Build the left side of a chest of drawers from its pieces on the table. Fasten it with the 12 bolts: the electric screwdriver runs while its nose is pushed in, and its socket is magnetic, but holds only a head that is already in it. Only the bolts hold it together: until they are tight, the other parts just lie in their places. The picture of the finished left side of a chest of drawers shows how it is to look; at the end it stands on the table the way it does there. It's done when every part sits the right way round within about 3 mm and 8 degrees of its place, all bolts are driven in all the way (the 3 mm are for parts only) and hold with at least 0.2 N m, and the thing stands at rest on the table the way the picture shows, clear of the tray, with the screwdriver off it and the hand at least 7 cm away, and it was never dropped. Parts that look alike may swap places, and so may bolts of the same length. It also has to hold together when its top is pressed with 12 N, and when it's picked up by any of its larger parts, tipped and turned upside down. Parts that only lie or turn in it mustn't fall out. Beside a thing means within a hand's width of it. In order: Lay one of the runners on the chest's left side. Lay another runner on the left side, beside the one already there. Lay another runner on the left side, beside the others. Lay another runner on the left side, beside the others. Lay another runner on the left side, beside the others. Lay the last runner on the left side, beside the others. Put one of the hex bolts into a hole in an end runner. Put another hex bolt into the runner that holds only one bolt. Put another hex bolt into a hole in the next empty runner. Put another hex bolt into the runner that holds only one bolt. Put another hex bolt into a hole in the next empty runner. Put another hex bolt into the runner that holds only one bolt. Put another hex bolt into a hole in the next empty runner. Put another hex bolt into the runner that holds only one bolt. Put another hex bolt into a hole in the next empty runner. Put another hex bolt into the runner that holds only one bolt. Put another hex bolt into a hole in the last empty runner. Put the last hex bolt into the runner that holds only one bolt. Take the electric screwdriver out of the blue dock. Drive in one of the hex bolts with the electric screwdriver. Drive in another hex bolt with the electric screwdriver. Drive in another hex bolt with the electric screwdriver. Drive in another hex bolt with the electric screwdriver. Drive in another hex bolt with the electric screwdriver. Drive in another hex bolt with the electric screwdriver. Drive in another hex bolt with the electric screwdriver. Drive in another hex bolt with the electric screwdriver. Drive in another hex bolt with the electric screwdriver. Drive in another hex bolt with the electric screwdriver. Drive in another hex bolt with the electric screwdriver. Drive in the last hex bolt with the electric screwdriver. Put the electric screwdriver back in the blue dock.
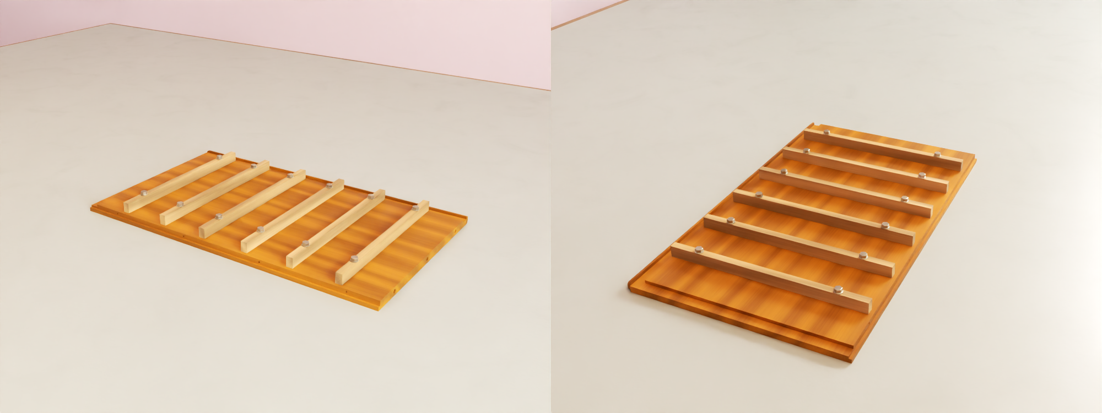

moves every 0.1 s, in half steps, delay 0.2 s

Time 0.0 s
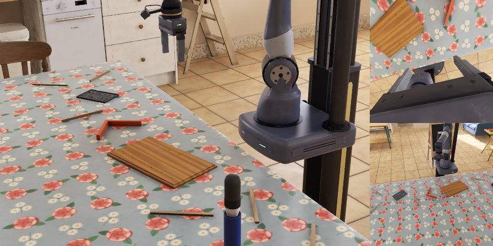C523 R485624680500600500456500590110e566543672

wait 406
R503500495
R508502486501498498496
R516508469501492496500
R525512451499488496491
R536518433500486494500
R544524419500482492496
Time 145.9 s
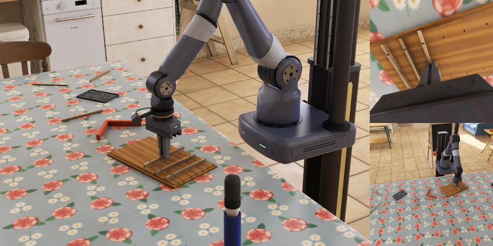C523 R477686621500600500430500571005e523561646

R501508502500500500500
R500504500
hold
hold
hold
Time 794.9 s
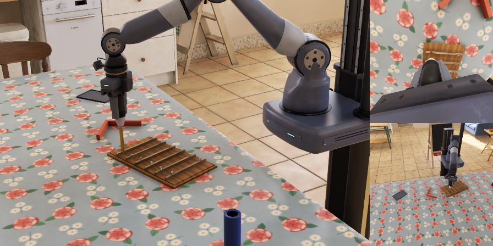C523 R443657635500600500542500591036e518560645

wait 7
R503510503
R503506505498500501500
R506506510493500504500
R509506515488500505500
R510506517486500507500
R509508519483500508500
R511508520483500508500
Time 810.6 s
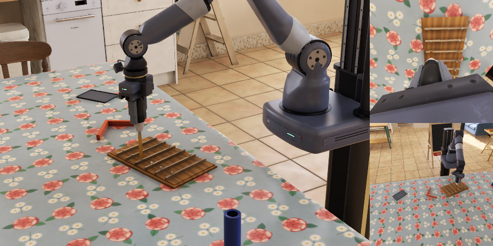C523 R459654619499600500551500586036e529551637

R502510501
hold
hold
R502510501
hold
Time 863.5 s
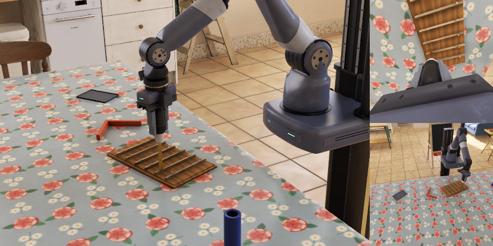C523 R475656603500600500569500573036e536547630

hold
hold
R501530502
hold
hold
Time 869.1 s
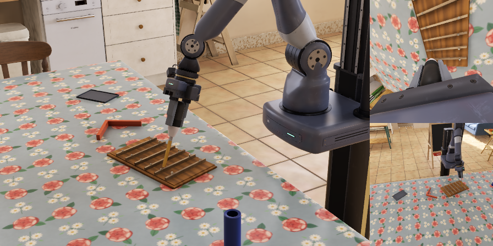C523 R485655610474592472560538570036e551535642

R495484457523484483500
R497486458523486483500
R496490460523488483500
R498494468518490488500
R501498482510494494500
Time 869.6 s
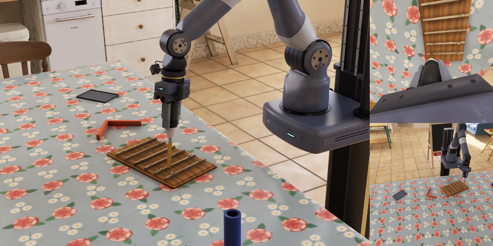C523 R483651599493599491554511584036e547539633

R502500494503496497500
hold
hold
hold
hold
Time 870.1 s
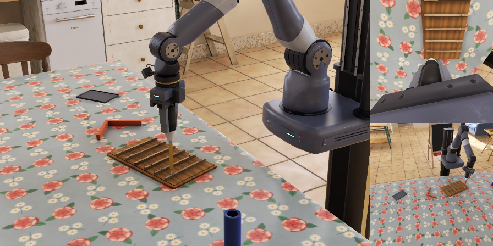C523 R483651594500600500549500587036e543543628

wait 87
R502498501
R502502499
R502504499
R502504501
R502502501
R502502501
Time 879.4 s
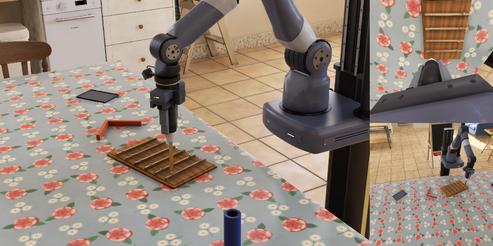C523 R483652594500600500549500587036e543543627

hold
R501500502
hold
R501500502
hold
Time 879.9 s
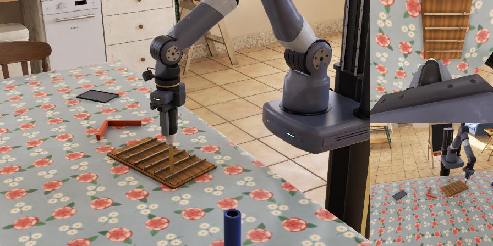C523 R483653594500600500549500587036e542543627

R501500502
R499500502
hold
R499498502
R499498502
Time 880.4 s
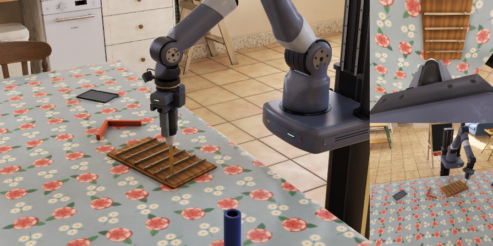C523 R483654594499600500549500587036e542544627

R499498504
hold
hold
hold
hold
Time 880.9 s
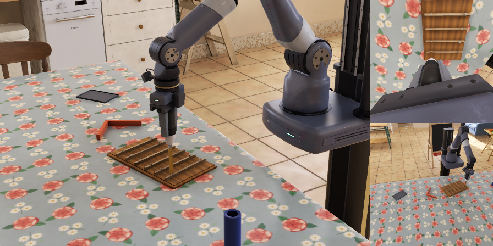C523 R482654594500600500549500587036e542544627

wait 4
R502502501
R502506501
R502508501
R501508502
R501508502
hold
R502508501
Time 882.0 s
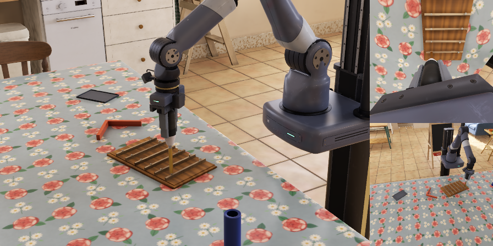C523 R482654594499600500549500587036e541544627

R502510501
hold
hold
R501508502
R501510502
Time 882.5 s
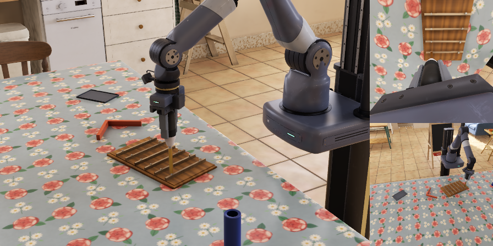C523 R482655594499600500549500587036e541544626

hold
hold
hold
hold
hold
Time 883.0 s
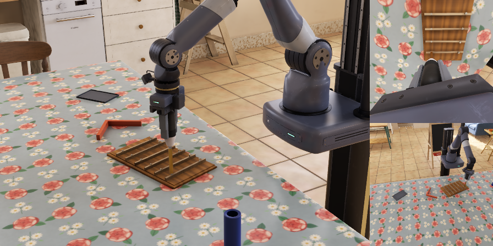C523 R482655594500600500549500587036e541545626

hold
hold
hold
R502510501
R502516501
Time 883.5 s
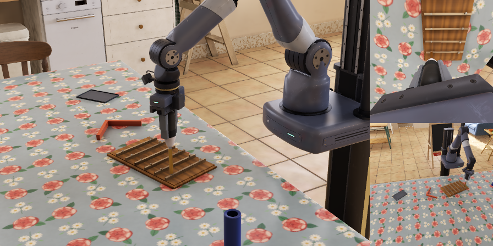C523 R482655594500600500549500587036e541545626

R501520502
R501524502
R501526502
R502528501
hold
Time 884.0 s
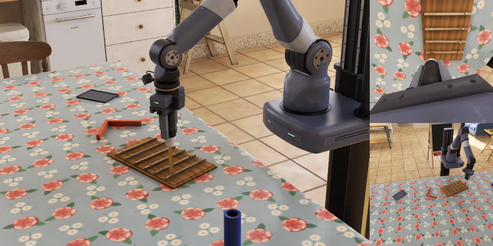C523 R482655594500600500549500587036e540545626

hold
hold
R501528502
hold
hold
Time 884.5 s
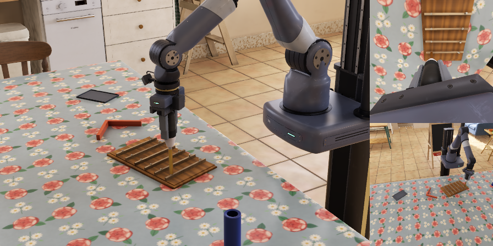C523 R482656594499600500549500587036e540545626

R502530501
hold
hold
R501528502
hold
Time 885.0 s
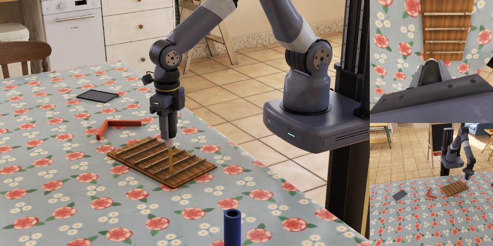C523 R482656594500600501549500587036e540545626

hold
R502528501
R502530501
hold
hold
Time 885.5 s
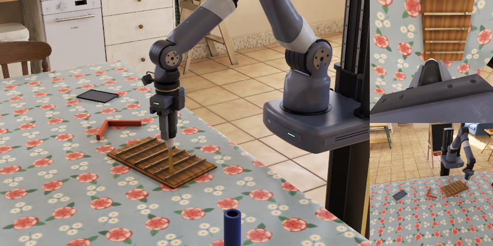C523 R482656594500600500549500587036e540545626

R501528502
hold
hold
R502530501
hold
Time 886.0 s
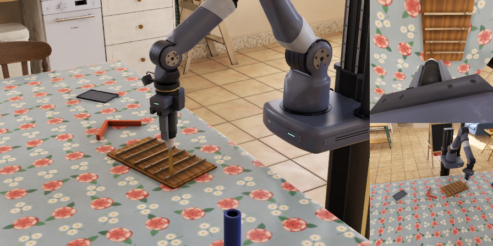C523 R482656594500600500549500587036e540545626

hold
hold
hold
hold
hold
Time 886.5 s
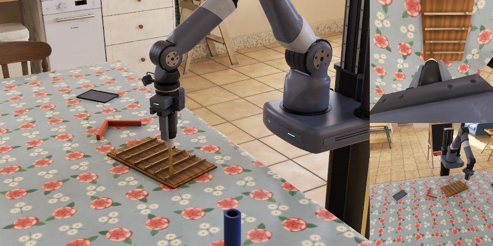C523 R482656594499600500549500587036e540545626

hold
hold
R501530502
hold
hold
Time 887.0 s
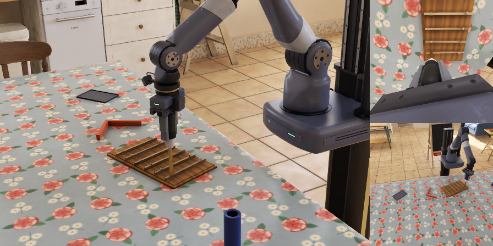C523 R482656594499600500549500587036e540545626

hold
hold
hold
hold
hold
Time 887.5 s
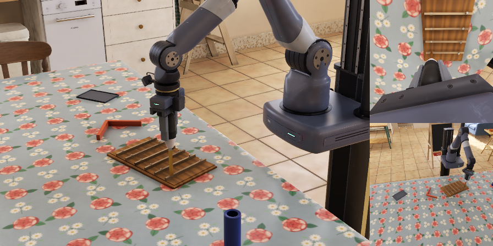C523 R482656594500600500549500587036e540545626

hold
hold
hold
R502522501
R502512501
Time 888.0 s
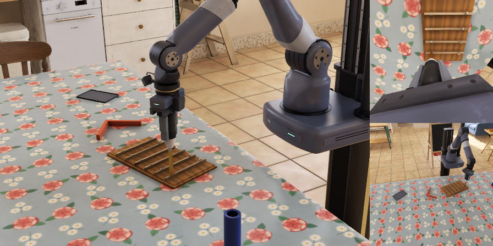C523 R482656594500600500549500587036e540545626

R501508502
hold
hold
hold
hold
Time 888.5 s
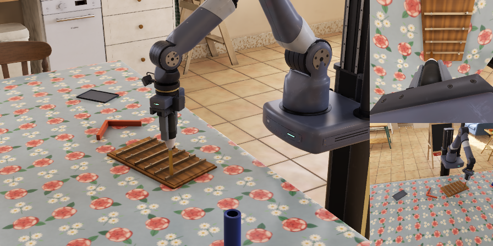C523 R482656594500600500549500587036e540545626

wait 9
R501508502499500502500
R505506505497500503500
R507506512490500506500
R510506517486500507500
R511508520483502508500
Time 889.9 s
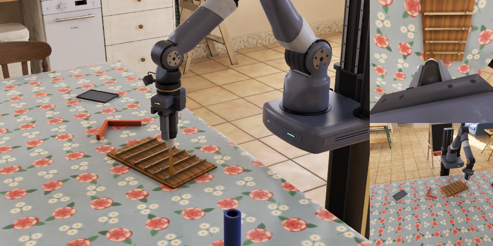C523 R483656595498600498549503587036e541544627

R511508520483502508500
R511508520483500508500
R511510520485500509500
R511512520485500509500
R511512521485500509500
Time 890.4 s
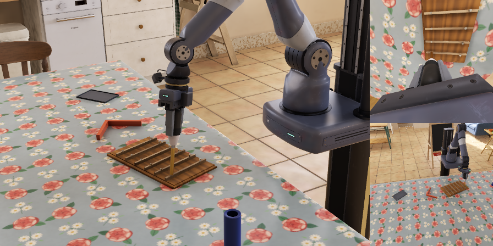C523 R486657600489598482548521585036e546539634

R513512522485500509500
R513512520485500509500
R512514518488500507500
R510514517490500506500
R507510514495500503500
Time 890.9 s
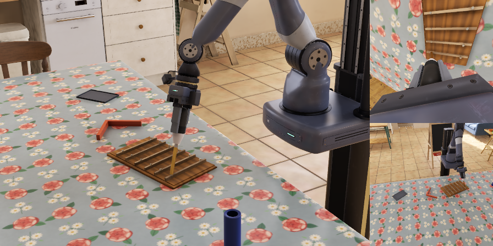C523 R489658605479591465545541579036e548537640

R506504510500500500500
R506494508
R510484509507500496500
R514476510512502493500
R522476512517502490500
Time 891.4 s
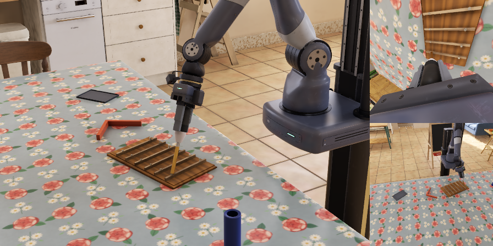C523 R490658607477589461544545578036e549536642

R527478515520504489500
R527480515522504487500
R529482516524504486500
R527484515524504486500
R527488515524504486500
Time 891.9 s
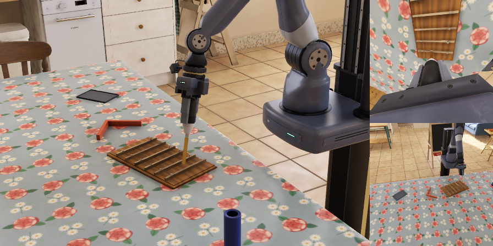C523 R496653611486597478550525583036e557533642

R526490513524504486500
R522494512520504489500
R514498508510502492500
R507500504505500495500
R503500503502500499500
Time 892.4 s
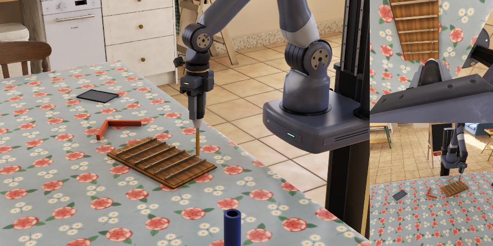C523 R503650614498600499555502584036e559532640

hold
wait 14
R500496500
hold
hold
hold
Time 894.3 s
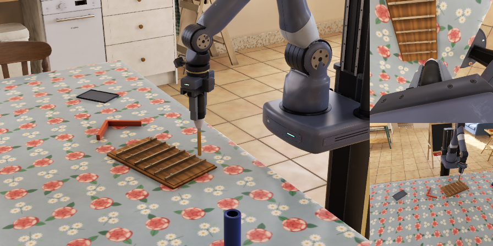C523 R503651614499600501555500584036e558532639

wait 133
R501500502
R502504501
R504506501
R504504501
R501502502
R499502502
R500502500
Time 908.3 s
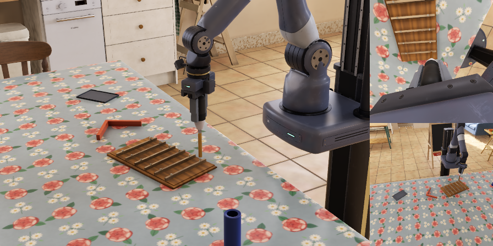C523 R504652614499600501555500584036e558533639

hold
hold
R501500502
hold
R499500502
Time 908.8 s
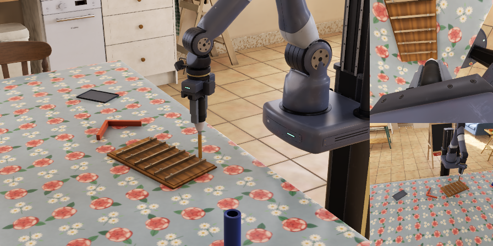C523 R504653614499600501555500584036e557533638

R499502502
R500502500
hold
R500504500
hold
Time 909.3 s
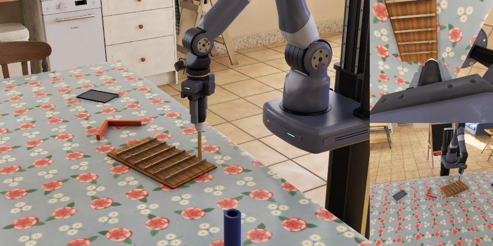C523 R504653614499600500555500583036e557533638

hold
hold
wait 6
R499498502
R499494502
R501490502
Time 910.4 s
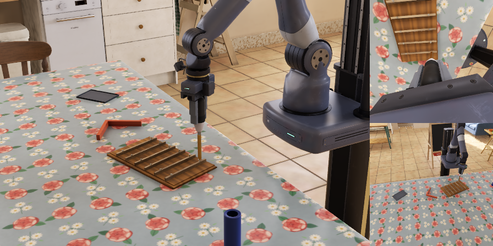C523 R503653614499600501555500584036e557533638

R502486501
hold
hold
hold
hold
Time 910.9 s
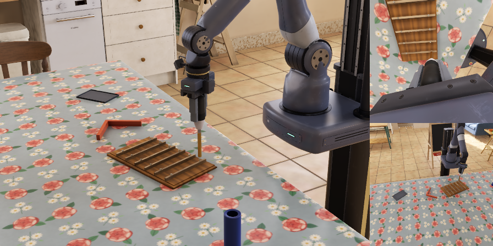C523 R503652614499600501555500584036e558533639

hold
hold
hold
hold
hold
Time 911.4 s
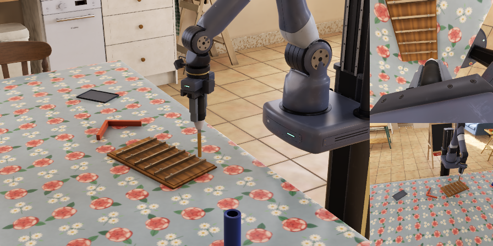C523 R503652614499600501555500584036e558533639

hold
hold
hold
hold
hold
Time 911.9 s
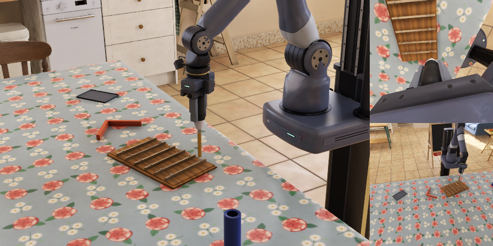C523 R503652614499600501555500584036e558533639

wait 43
R502498501500504500500
R502502501500512500500
R502502499498512499500
R502500501498506499500
hold
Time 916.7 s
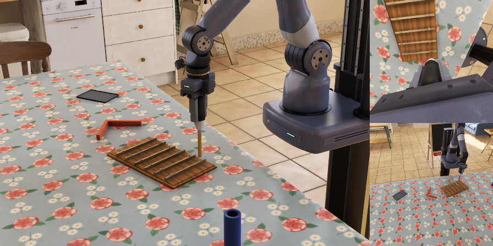C523 R504652614499600501558500581036e557533638

hold
R500496500
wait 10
R501498502
R501500502
R499500502
R499500502
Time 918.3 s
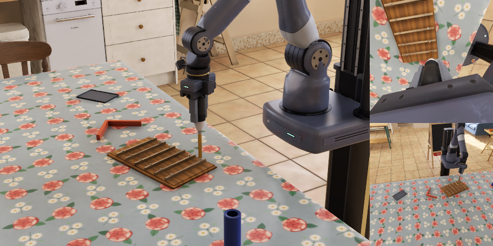C523 R504652614499600500561500580036e557533638

R499500502
R502500501
R502500501
R502500501
R499500502
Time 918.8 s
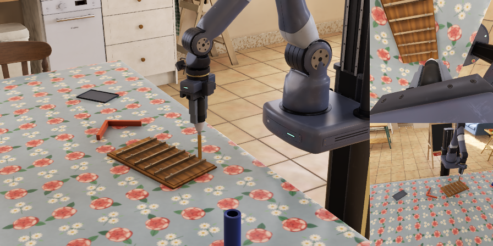C523 R504653614499600500561500580036e557533638

R499500502
R499500504
R499500504
hold
hold
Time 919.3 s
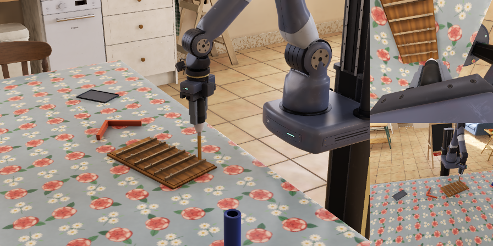C523 R503654614499600500561500580036e556533638

hold
hold
hold
hold
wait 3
R502502501
